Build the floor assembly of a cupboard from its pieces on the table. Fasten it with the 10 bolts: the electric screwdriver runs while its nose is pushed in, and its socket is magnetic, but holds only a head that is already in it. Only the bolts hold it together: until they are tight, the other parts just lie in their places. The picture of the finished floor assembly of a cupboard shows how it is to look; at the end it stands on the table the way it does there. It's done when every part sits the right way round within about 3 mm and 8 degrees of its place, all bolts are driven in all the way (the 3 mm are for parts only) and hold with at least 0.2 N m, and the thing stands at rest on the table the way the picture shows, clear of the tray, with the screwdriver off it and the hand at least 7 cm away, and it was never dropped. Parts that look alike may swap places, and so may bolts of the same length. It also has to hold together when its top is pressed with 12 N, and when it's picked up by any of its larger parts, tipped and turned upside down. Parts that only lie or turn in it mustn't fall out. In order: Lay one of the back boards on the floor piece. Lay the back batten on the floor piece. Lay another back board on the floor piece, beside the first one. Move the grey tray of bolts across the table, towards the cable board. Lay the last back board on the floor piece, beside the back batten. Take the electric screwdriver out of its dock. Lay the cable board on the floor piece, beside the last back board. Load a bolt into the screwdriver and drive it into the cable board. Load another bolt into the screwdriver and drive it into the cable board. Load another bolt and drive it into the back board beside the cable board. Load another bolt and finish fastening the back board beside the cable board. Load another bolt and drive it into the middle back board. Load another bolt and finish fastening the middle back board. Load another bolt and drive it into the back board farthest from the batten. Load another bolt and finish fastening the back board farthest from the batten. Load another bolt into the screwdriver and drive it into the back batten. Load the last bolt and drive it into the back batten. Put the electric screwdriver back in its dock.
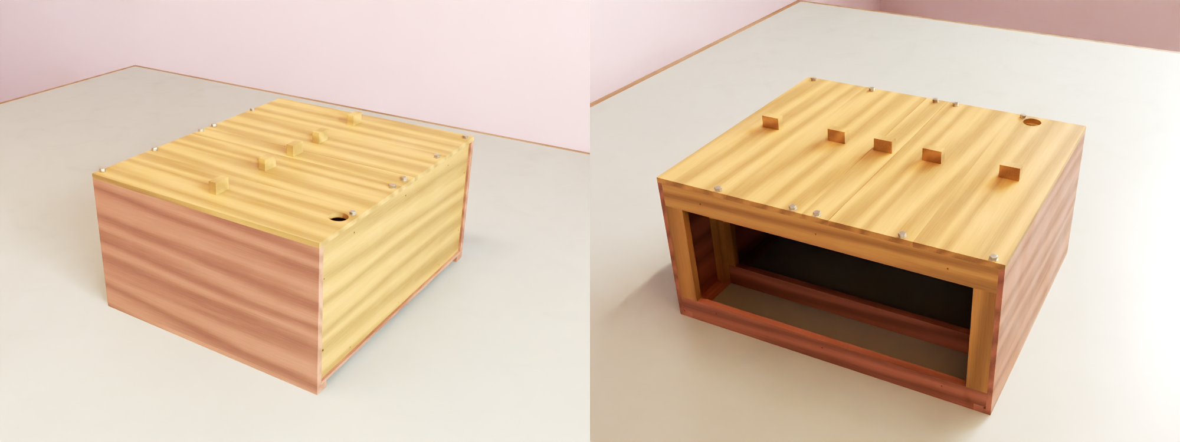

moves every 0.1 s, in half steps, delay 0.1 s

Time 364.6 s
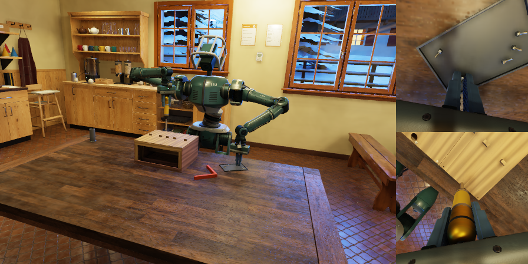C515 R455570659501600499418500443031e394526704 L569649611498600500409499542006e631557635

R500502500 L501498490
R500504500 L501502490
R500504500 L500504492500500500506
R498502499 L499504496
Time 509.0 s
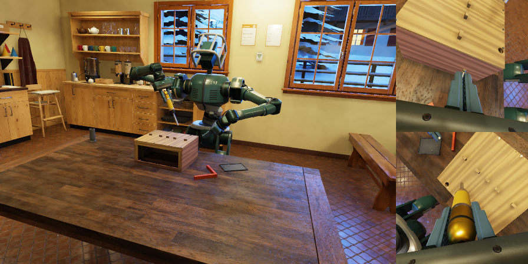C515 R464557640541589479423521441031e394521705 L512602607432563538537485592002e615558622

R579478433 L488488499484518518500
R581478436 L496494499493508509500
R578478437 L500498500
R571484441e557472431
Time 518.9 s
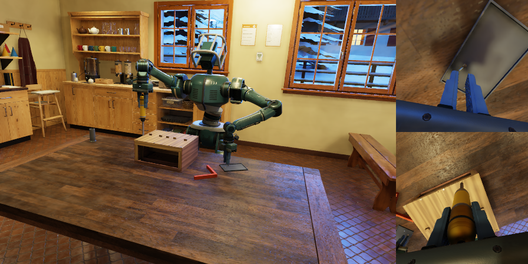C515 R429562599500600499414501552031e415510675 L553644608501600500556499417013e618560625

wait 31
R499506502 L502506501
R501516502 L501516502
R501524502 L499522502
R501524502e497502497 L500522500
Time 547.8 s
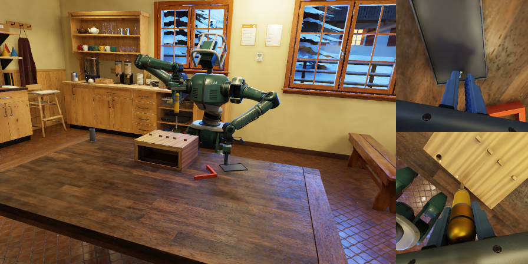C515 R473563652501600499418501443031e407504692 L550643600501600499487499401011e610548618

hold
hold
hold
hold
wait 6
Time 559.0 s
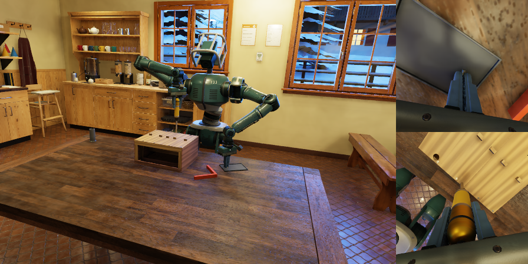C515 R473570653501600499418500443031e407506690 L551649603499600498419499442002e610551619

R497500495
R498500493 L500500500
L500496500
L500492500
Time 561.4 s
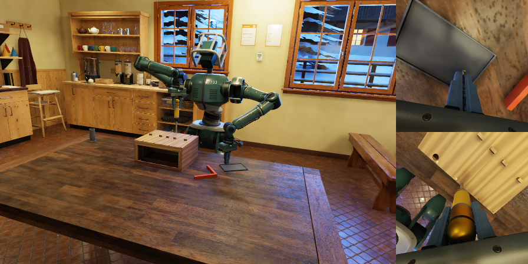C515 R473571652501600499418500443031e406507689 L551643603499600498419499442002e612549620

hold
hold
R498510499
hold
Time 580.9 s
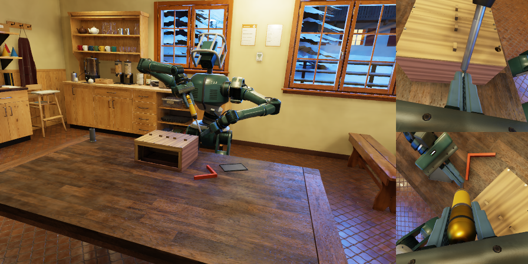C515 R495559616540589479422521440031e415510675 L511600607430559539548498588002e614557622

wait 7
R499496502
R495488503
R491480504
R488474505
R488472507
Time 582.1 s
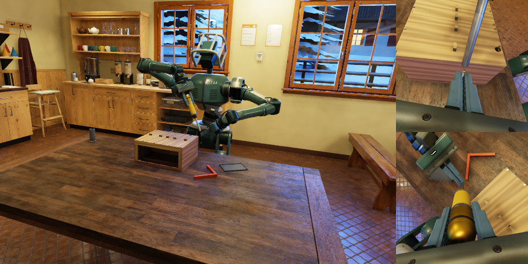C515 R494557616540589479422521441031e414509677 L511600607430559539548498588002e614557622

R490474505e498488514
R493480504
R498488501
hold
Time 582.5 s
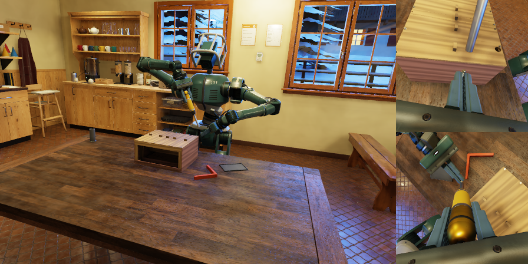C515 R492552617540589479422521440031e414507679 L511600607430559539548498588002e615557622

hold
hold
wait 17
R502502501
R507512498
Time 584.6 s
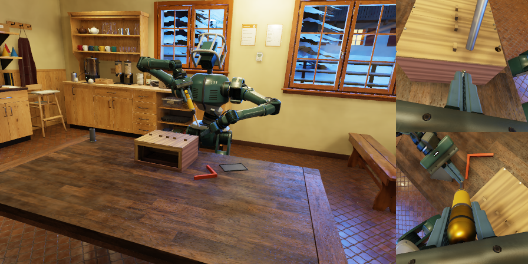C515 R492552617540589479422521440031e414507679 L511600607430559539548498588002e615557622

R511522497
R512526495
R512524495
R509518496
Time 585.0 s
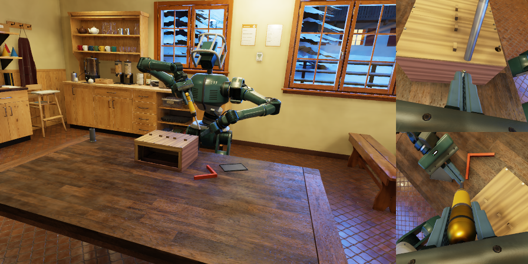C515 R495557616540589479422521440031e415509676 L511600607430559539548498588002e615557622

R505512497
R503508497
R502504499503508497500
R501500498512526493500
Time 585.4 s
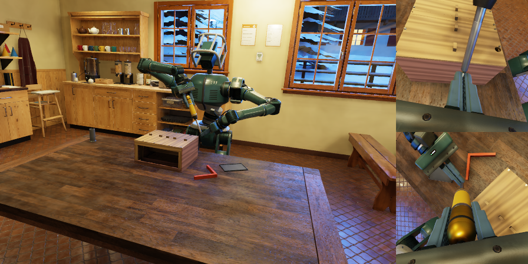C515 R496560616540589479422521441031e415509675 L511600606430559539548498588002e615557622

R500500500517542490500
R500500500520546489500
R501500502520546489500
R501498502520546489500e509478505
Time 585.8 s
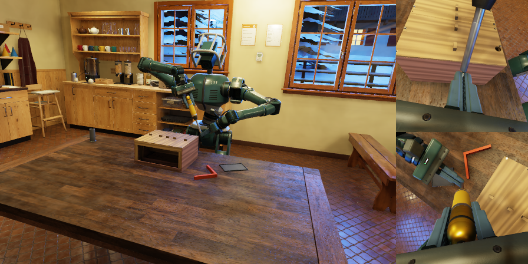C515 R496560615541589479411533469031e416507676 L511600607430559539548498588002e615557622

R504498501520546489500
R504498501520546489500
R502500499520546489500
R501498498520546489500
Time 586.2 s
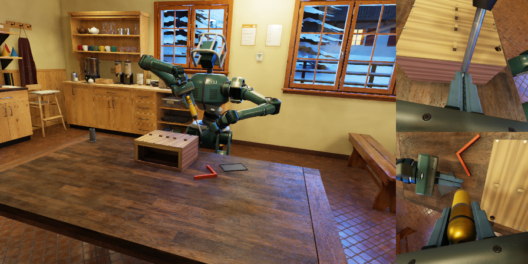C515 R496559614540589478409542506031e418503677 L511600607430559539548498588002e614557622

R501500498520546489500
R500500500520546489500
R499500502517538490500
hold
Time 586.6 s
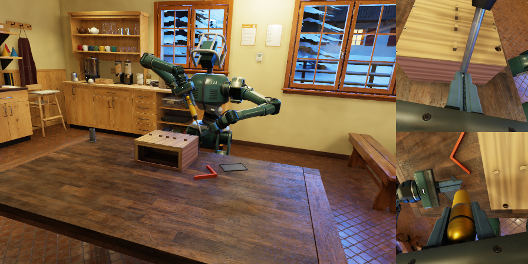C515 R495559613540589478421545542031e420500678 L511600607430559539548498588002e614557622

R500500500502504499500
R500498500
hold
hold
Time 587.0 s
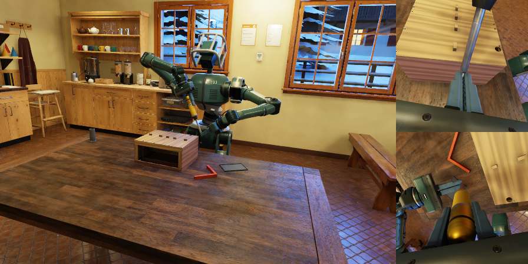C515 R495559613539589478424545547031e420500678 L511600607430559539548498588002e614557622

hold
R500498500
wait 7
R500500500
R501502498498498499500
R500502500491484504500
R499502502483466508500
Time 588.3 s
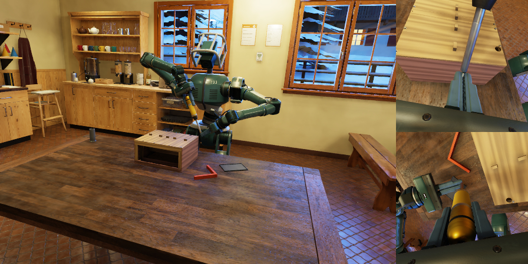C515 R495560613540589478421545542031e419501678 L511600606430559539548498588002e614557622

R501500502480456511500
R501500502480454511500
R502500501480454511500e497510497
R502498501480454511500
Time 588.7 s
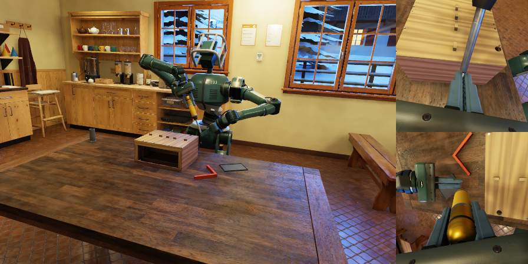C515 R496560614540589478410542507031e418503677 L511600607430560539548498588002e614557622

R501498498480454511500
R501500498479454508500
R499500498479454508500
R498500499478454510500
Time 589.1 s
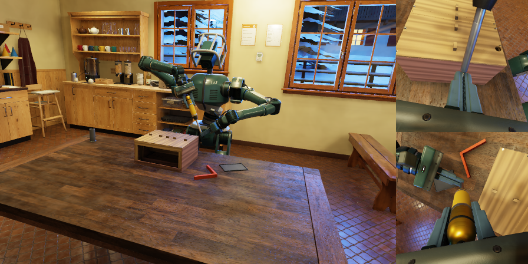C515 R496560615540589478411533470031e416507676 L511600606430560539548498588002e615557622

R498500499480454511500
R500500500481456509500
R500502500488470507500
hold
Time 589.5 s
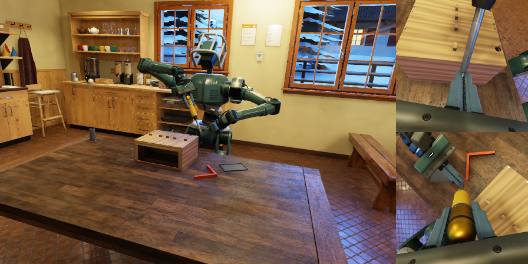C515 R496560616541589479422521441031e415510675 L511600607430559539548498588002e614557622

R502500501
R500498500
R500496500
hold
hold
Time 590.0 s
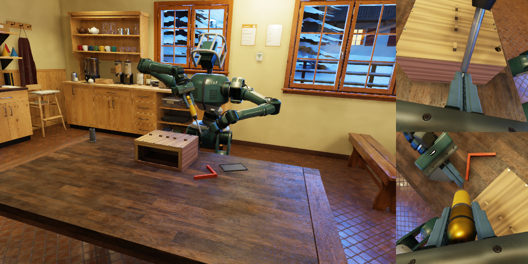C515 R496560616540589479422521441031e415510675 L511600607430559539548498588002e614557622

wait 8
R499496502
R498496501
hold
hold
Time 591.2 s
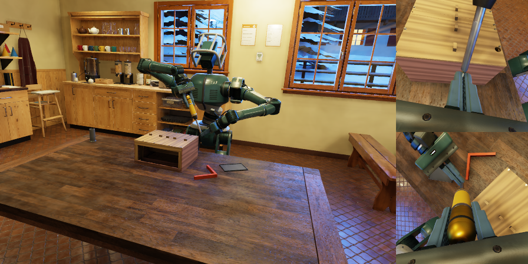C515 R495559616540589479422521441031e415510675 L511600607430559539548498588002e614557622

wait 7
R500496500
R497490503
R493482504
R490476505
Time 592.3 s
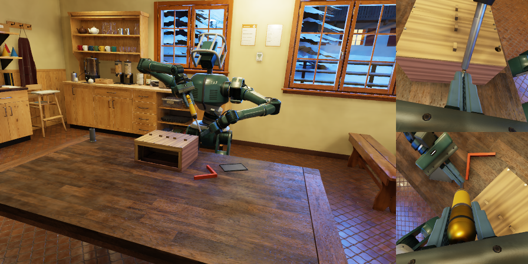C515 R495558616540589479422521441031e415509676 L511600607430559539548498588002e614557622

R488472505
R488474505
R491480504
R495488503
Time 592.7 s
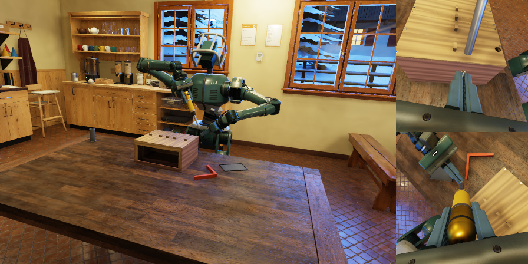C515 R492553617540589479422521441031e413508678 L511600607430559539548498588002e614557622

hold
hold
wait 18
R502504499e502494501
R507516496
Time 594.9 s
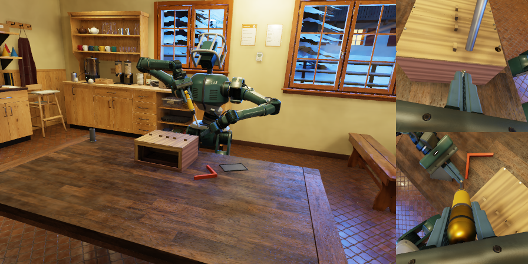C515 R492553617540589479422521441031e414508678 L511600607430559539548498588002e614557622

R514524496
R514528496
R512524495
R507516496
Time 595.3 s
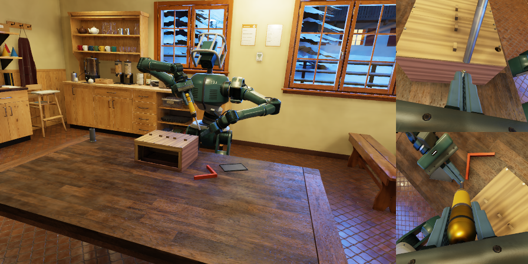C515 R495558616540589479422521441031e415509676 L511600607430559539548498588002e614557622

R504506499503508497500
R502502501510526493500
R499500502517542490500
R499498502520546489500
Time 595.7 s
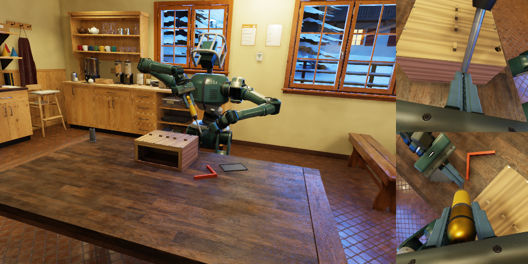C515 R496560615541589479417527452031e415508676 L511600606430559539548498588002e614557622

R501498502519546491500
R503498503519546491500
R503498503519546491500e512478508
R502496501520546489500
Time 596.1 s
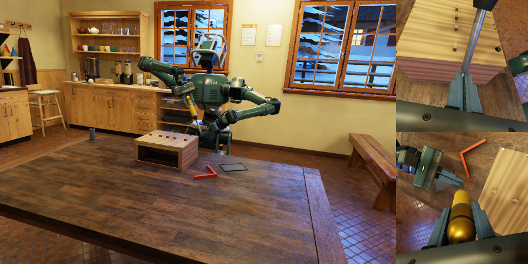C515 R496560615540589478408538487031e417505677 L511600607430559539548498588002e614557622

R502496499520546489500
R501496498520546489500 L500498500
R501498498520546489500
R500500500520546489500
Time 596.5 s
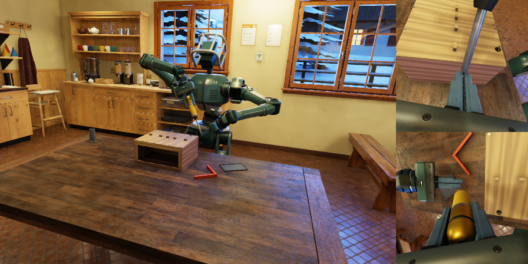C515 R496559614539589478414544525031e419502678 L511600606430559539548498588002e615557622

R502500501515538490500
R500500500507520496500
R500500500502506499500
R498498499
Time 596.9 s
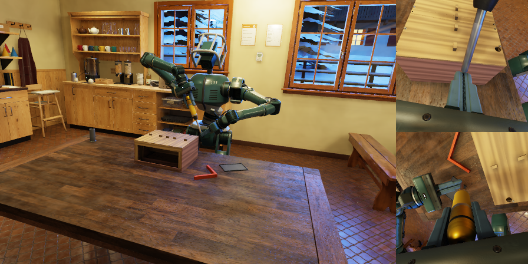C515 R496559613539589478424545547031e420500678 L511600607430559539548498588002e615557622

R498496501
hold
hold
hold
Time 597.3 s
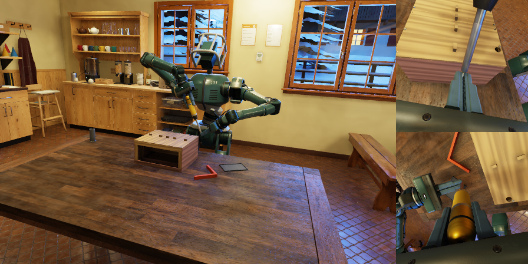C515 R495559614539589478424545547031e420500678 L511600607430559539548498588002e615557622

hold
hold
hold
hold
hold
hold
hold
hold
R500496500
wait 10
R502498501
R502500501
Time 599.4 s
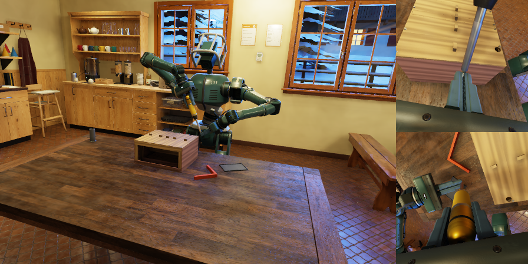C515 R495559613539589478424545547031e420500678 L511600607430559539548498588002e615557622

R502502499496492501500
R500502500488474505500
R500500500481458509500
R499500502478454510500e493510496
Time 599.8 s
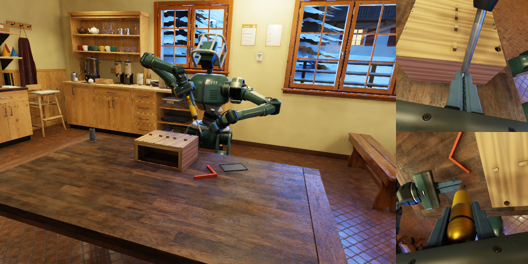C515 R496559614539589478415544530031e419502678 L511600606430559539548498588002e615557622

R500498500480454511500
R502498499480454511500
R502500499479454508500
R501500498479454508500
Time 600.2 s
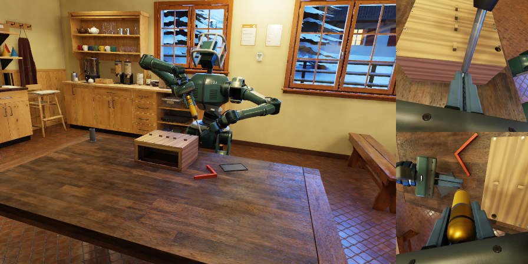C515 R496559615539589478408538493031e418504676 L511600606430559539548498588002e615557622

R499498498479454508500
R499500498479454508500
R498500499479454508500
R500500500478454510500
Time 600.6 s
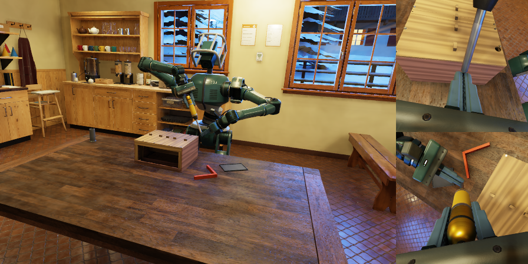C515 R496560615540589479414528457031e416508675 L511600606430559539548498588002e615557622

R500500500483462510500
R500498500491480504500
hold
R499496502
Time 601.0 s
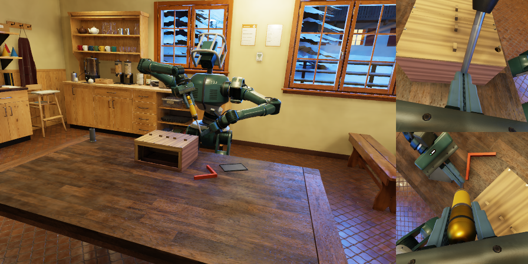C515 R496560616540589479423521440031e415510675 L511600607430559539548498588001e614557622

R499494502
hold
hold
hold
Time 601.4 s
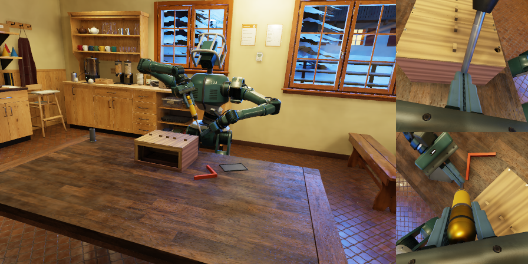C515 R496560616540589479422521441031e415510675 L511599607430559539548498588001e614557622

hold
hold
hold
hold
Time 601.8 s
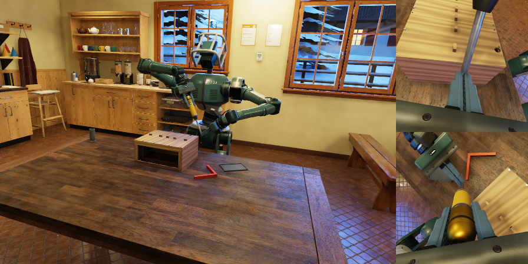C515 R496560616540589479422521441031e415510675 L511599607430559539548498588001e614557622

hold
hold
hold
hold
R500498500
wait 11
L500502500500500500514
L500502500500500500508
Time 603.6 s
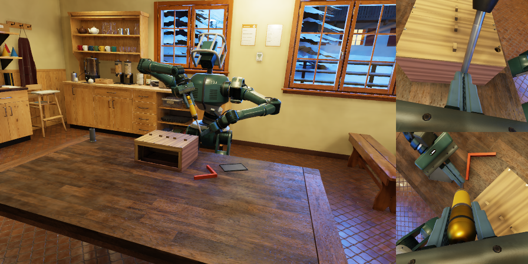C515 R496560616540589479422521441031e415510675 L511600607430559539548498588007e615557622

hold
hold
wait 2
R500496500
R498492501
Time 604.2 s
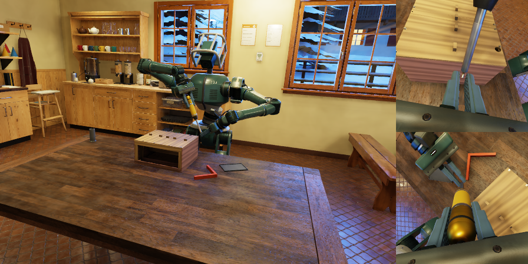C515 R496560616540589479422521441031e415510675 L511600607430559539548498588010e614557622

R495486503
R492478506e499488512
R485478502501500502500 L502500501
R471484492502500507500 L504500499
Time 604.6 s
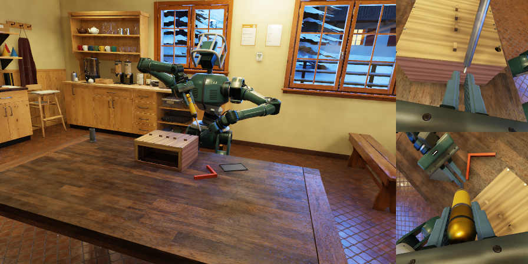C515 R494556617540589479422521441031e415508677 L511600607430559539548498588010e615557622

R456492481505500510500 L514498496497500495503
R439498472508500515500 L526496495492500485500
R431500466510500517500 L541492495486500475504
R428502463509500519500 L556488493481500463500
